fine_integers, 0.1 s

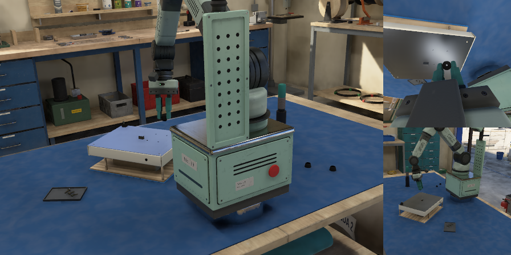R 396 -1 166, -20 15 -97, -61 -79 0, 20. Camera -847 588 608, 82 -46 -34, -50 -86 -5
39624,-56,16584,-28750,9798,3663,2038

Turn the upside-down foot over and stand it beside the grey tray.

37022,4892,16845,-28671,8522,5171,1443
